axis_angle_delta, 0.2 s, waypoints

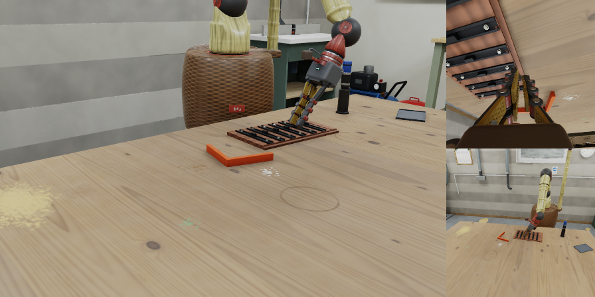R 608 98 68, 12 -47 -87, 97 24 1, 6. Base. Camera 1772 -334 389, -93 17 -32, 17 98 2

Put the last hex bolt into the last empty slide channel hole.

position: -3.5 4.0 -0.1; rotation: 0.96 0.26 -0.02 13.0; gripper: 0.4
base: 0.0 0.0 0.0
